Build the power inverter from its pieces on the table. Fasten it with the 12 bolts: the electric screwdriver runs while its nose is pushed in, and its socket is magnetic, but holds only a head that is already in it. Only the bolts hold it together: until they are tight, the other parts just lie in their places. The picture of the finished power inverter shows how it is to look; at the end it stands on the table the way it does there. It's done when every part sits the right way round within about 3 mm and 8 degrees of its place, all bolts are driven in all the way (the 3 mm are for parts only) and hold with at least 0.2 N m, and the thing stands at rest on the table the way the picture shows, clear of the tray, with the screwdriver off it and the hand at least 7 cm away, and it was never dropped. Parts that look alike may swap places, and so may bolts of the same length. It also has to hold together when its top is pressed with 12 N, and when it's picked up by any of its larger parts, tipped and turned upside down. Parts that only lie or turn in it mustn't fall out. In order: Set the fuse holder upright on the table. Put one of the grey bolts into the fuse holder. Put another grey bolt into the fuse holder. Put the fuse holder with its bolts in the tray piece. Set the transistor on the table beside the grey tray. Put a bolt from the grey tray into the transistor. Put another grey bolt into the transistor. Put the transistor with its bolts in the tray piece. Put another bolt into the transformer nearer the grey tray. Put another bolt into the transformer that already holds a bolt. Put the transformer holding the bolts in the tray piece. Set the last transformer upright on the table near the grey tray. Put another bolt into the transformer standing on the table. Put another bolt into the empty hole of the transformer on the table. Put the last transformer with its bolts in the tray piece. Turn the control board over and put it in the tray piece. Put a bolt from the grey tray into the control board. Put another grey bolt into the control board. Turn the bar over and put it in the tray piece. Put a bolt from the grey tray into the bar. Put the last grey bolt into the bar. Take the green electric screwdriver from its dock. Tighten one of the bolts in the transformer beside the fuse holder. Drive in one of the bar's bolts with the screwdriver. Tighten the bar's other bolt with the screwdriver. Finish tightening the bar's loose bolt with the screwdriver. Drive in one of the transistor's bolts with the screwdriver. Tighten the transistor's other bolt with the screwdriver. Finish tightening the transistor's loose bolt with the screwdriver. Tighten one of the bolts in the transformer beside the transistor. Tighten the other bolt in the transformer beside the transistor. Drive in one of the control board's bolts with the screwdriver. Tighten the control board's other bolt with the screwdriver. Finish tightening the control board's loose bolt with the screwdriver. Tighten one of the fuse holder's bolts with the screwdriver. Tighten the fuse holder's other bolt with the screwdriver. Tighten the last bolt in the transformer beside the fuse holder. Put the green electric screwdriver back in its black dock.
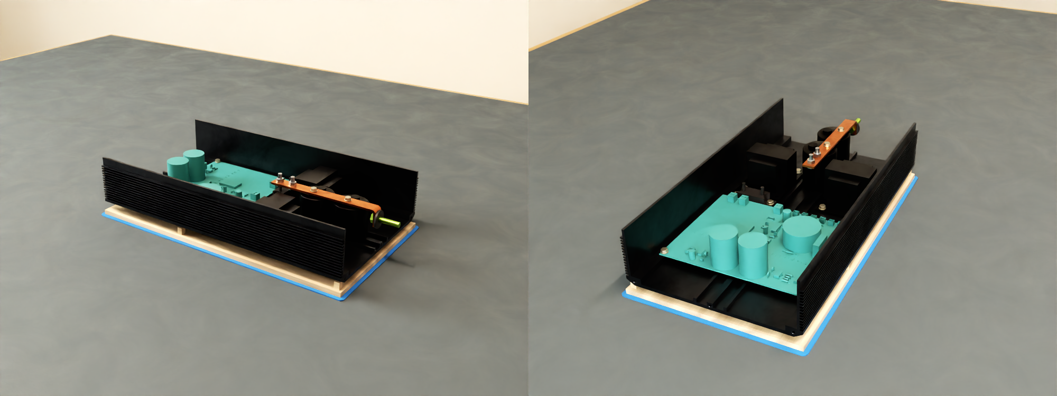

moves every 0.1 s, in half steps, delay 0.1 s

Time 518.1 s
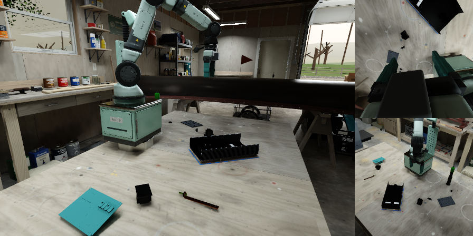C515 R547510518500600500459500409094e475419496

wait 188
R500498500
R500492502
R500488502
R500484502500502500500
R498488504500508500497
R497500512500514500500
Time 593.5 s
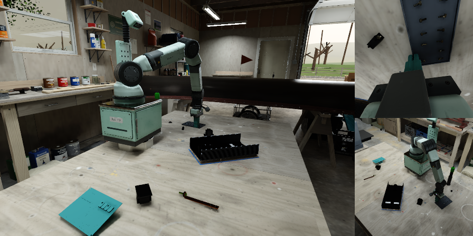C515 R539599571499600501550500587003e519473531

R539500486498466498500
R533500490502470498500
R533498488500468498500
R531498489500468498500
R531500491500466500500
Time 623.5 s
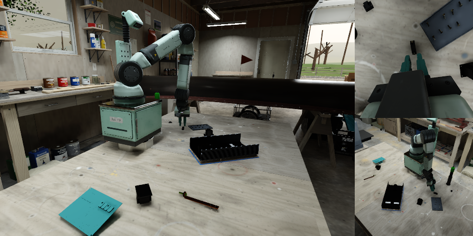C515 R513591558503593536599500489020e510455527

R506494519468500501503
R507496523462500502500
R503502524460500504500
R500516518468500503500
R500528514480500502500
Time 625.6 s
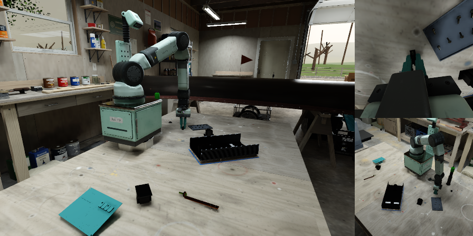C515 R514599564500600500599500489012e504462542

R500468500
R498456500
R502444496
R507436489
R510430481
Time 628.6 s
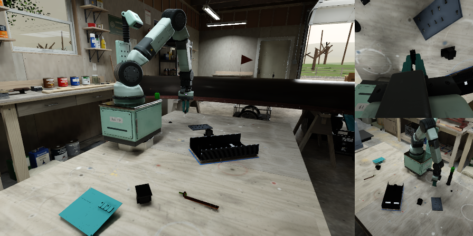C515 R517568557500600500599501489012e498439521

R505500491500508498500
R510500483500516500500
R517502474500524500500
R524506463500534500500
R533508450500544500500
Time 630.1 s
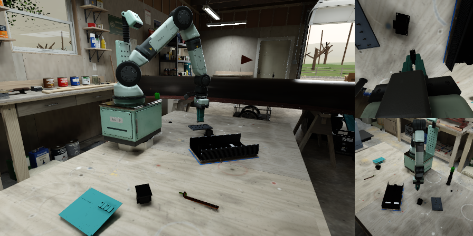C515 R539574518500600500524500403012e508441506

R522510425500554500500
R521510419500554500500
R523508415500554500500
R525506415500554498500
R527504417498556498500
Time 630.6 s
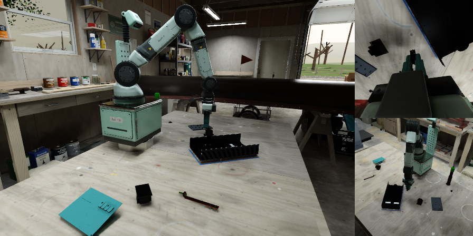C515 R545577496500600500473500404012e512443495

R526506427500554500500
R529508432500554500500
R529510434500554500500
R530508438500554500500
R532508438500554500500
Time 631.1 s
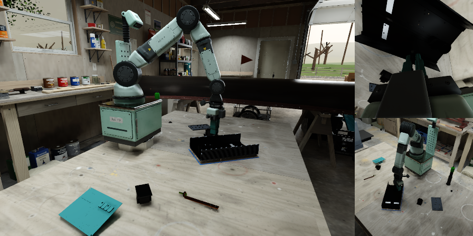C515 R553579477500600500428500431012e516448486

R530510442500552500500
R528514443498550498500
R525520449498544498500
R519530456500534500500
R512534466500524500500
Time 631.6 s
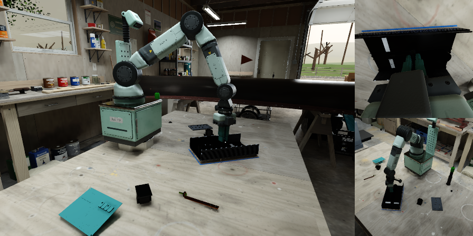C515 R560584462500600500406500467012e522456482

R508532483500514498500
R505526493
R502520498500502500500
R502510500
R500504500
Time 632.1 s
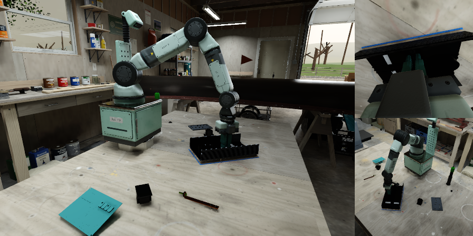C515 R561590460500600500404500474012e525461480

hold
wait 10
R500502500
R500506498
R502508498
R502506498
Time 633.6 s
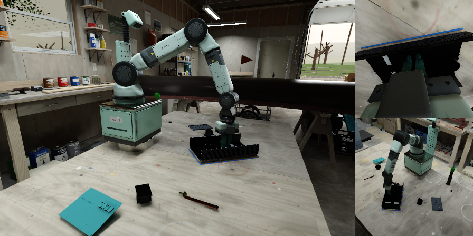C515 R561591460500600500404500474012e525462479

R500506500
R500508500
R500508500
R502506500
R500508500
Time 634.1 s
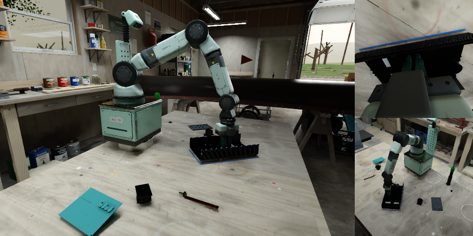C515 R561593460500600500404500474012e526463479

R498510500
R498508500
R500506500
R500504500
R500504500
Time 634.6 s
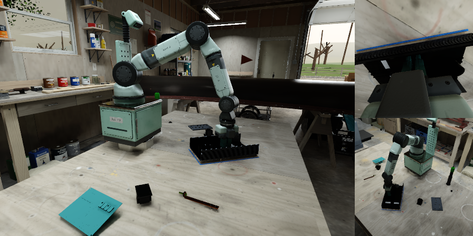C515 R561595460500600500404500474012e526465478

R500504500
hold
hold
R500500500
hold
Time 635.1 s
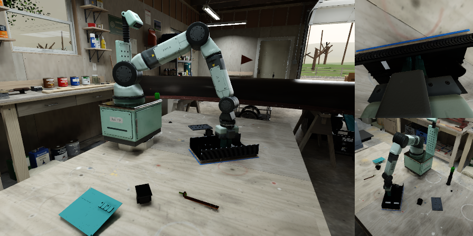C515 R561595460500600500404500474012e527465478

hold
hold
hold
hold
R500500500500500500515
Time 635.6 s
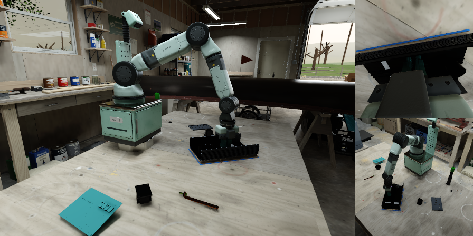C515 R561595460500600500404500474012e527465478

R498500500500500500507
hold
hold
hold
hold
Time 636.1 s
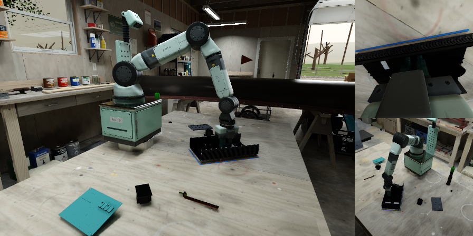C515 R561595460500600500404500474019e526465478

hold
hold
hold
hold
hold
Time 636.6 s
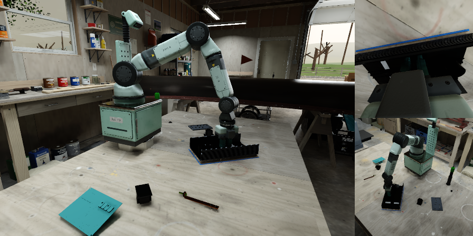C515 R561595460500600500404500474019e526465478

hold
hold
hold
hold
hold
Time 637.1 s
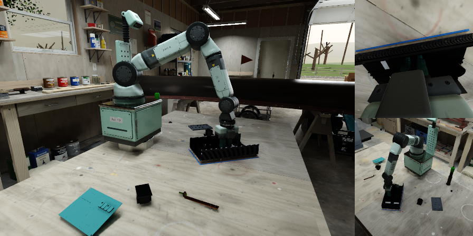C515 R561595460500600500404500474019e526465478

hold
hold
hold
hold
hold
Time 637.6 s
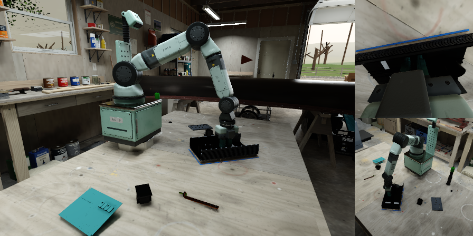C515 R561595460500600500404500474019e526465478

hold
hold
hold
hold
hold
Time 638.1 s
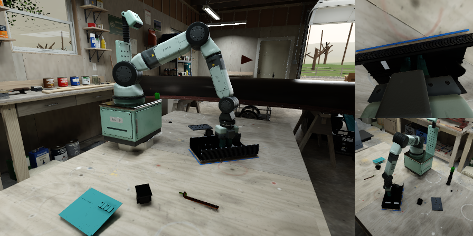C515 R561595460500600500404500474019e526465478

hold
hold
hold
hold
hold
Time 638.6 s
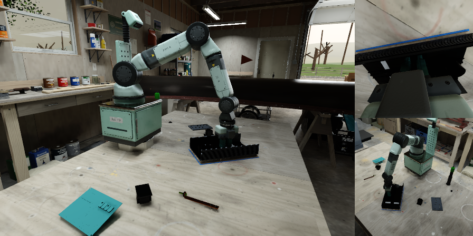C515 R561595460500600500404500474019e526465478

hold
hold
hold
hold
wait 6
R500496500
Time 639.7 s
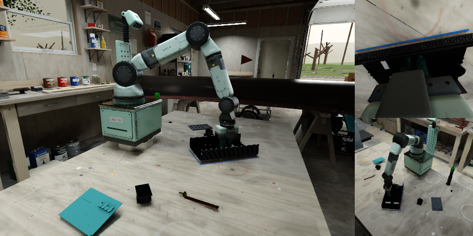C515 R561595460500600500404500474019e526465478

R500490500
R500480500
R498468500
R498452500
R500434498
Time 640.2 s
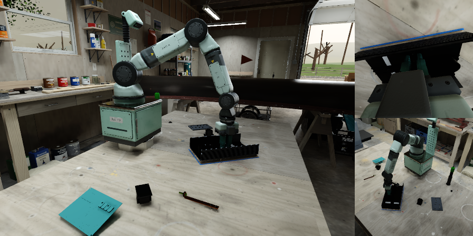C515 R561588460500600500404500474019e524459480

R502416498
R504406498
R500408502
R495414507500498502500
R488422517500494502500
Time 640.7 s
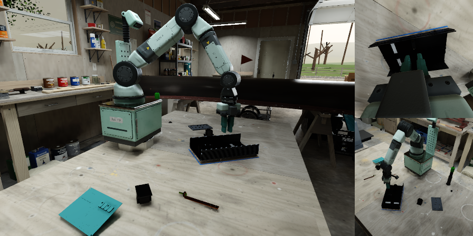C515 R561564460500600500404500473019e513444484

R484434534500488500500
R476456553500484500504
R468472572500480500500
R461486585500476502500
R458492597500474502500
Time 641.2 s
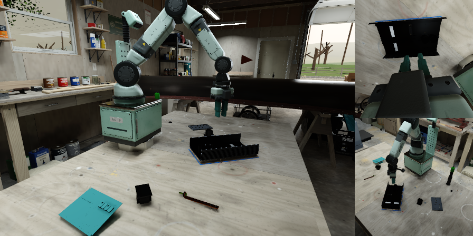C515 R553552476500600500409500458023e501433492

R460498597500476500500
R464502596500476500500
R466502598500474500500
R468502598500474500500
R471500600502474502500
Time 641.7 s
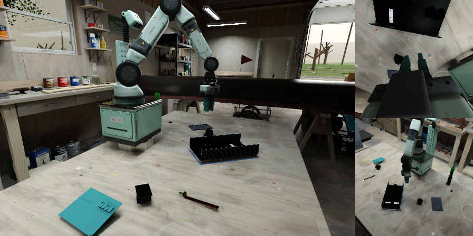C515 R544553503501600499422500437023e493429503

R471498604502472502500
R467498602500470500500
R464498594500470500500
R460498591500470500504
R452498596500470500500
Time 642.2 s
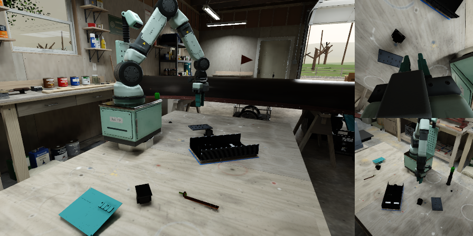C515 R534552530500600499443500418023e487429514

R448500594502470500500
R444500593502470500500
R441500585500472500500
R438500581500472502500
R436502579500472502500
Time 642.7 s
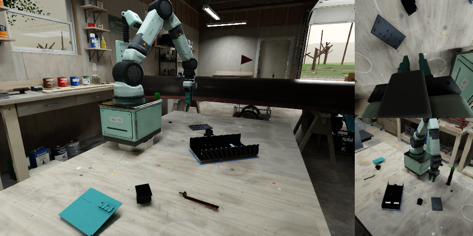C515 R519552554500600500467500406027e480429523

R437504583500474500503
R441504585500476500500e487510532
R443504587502476500500e501514524
R447502588502476500496e505518528
R448504592500476500500
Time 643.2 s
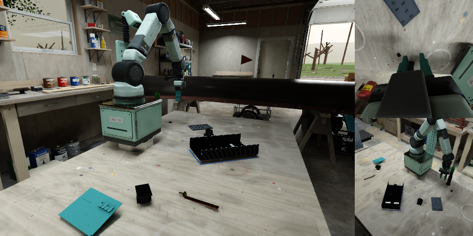C515 R503553577500600500490500400030e477432532

R451508590500476500497
R455518585502476500500
R465530570502480502500e505538546
R474546555500484502500
R482564536500490500500
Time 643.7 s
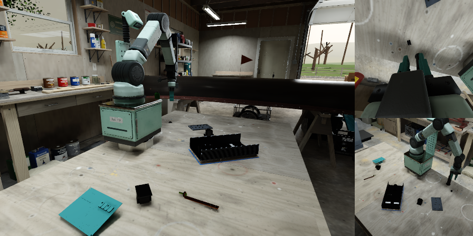C515 R492559598500600500510500401027e476441545

R488582519
R493592507502498500500
R496594500
R496582498
R498564500
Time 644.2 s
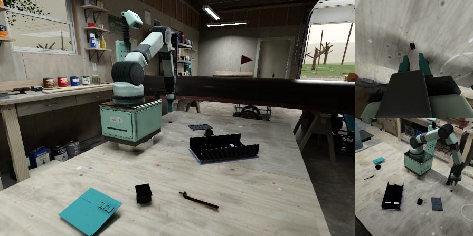C515 R490583601500600500513500401027e479456557

R502542502
R502524502
R502512502
hold
hold
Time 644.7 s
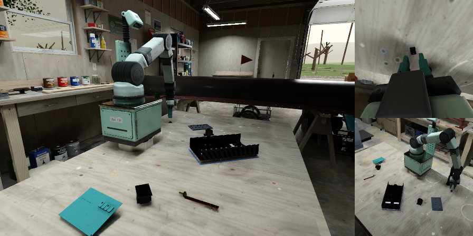C515 R490590601500600500513500401027e480461560

hold
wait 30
R500506500
R500514502
R500524502
R498530502
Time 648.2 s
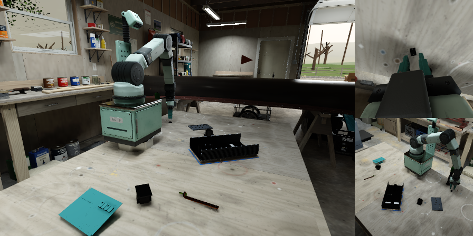C515 R490592601500600500513500401027e480463561

R498532500
R498528500
R500520502
R500510502
hold
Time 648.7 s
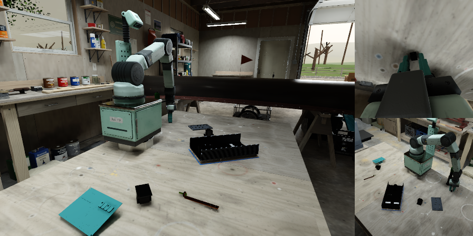C515 R490599602500600500513500401027e480468564

R500502500
R500500500500500500473
R500500500
hold
hold
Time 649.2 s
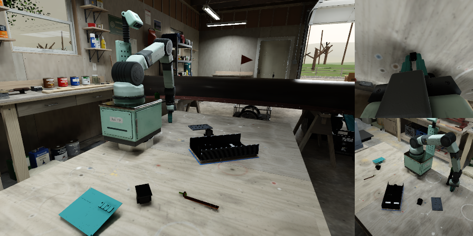C515 R490599602500600500513500401016e480469564

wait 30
R500498500
R502492502
R504484502500502500500
R508478499500506500500
R516474498500512500500
R528474497500520500500
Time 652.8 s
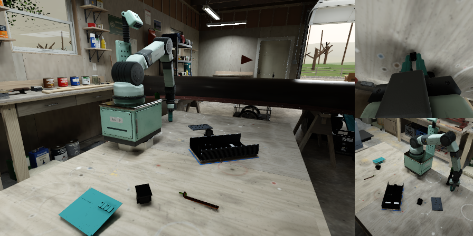C515 R491595602500600500510500400016e481465562

R542480497500530500500
R556488496500540500500
R566494495500546500500
R570498494500550500500
R572500494500552500500
